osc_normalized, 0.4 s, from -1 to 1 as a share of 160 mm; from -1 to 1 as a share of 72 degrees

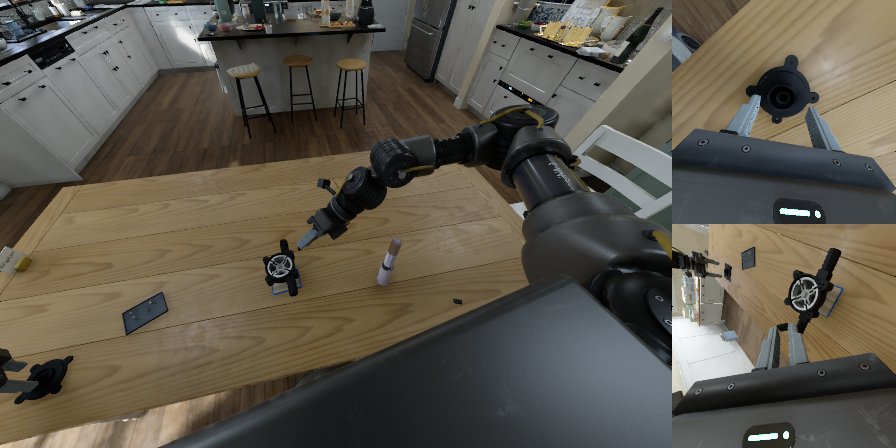R 451 -63 1001, 5 71 -71, 49 -63 -60, 13. L 436 677 816, 0 0 -100, 80 60 0, 64. Base. Camera 121 -26 1480, 59 -22 -78, -35 -94 0

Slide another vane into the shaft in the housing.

[0.183, 0.299, -0.343, -0.197, -0.337, -0.005, 0.99, 0.000, 0.000, 0.000, 0.000, 0.000, 0.000, -0.17, 0.000, 0.000, 0.000]
